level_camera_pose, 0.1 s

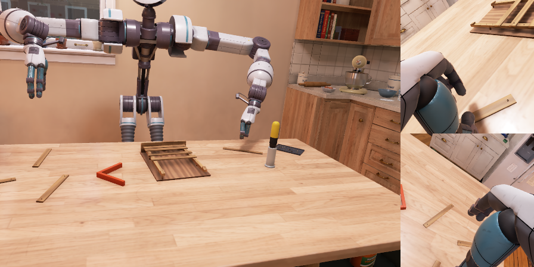R -599 235 1204, 0 100 0, 30 0 -95, 119, tips 21 -13 152, 30 130 154, 6 130 154. L 251 469 1540, -12 99 2, 19 0 98, 19, tips 24 -30 134, 25 -86 135, 8 -54 93. Base. Camera 539, 2 29 96, 100 -8 0
R350559551500600500530500405119t500500500i500500500m500500500 L563617635488599502519500598019t500500500i500500500m500500500 B500500500

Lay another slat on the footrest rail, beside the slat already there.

L564623634488599502519500598019
